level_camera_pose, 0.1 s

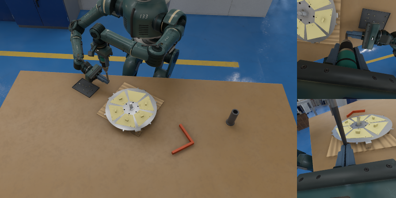R -250 1094 967, 84 24 -48, -49 -1 -87, 1. L -242 932 960, 0 100 0, -78 0 63, 36. Base. Camera 1173, 0 80 61, 100 0 0
R438774492584524452451499413001 L440733490500600500422500563036 B500500500

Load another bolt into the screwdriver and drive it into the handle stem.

R438774492584524452451499413005 L440733490500600500422500563022
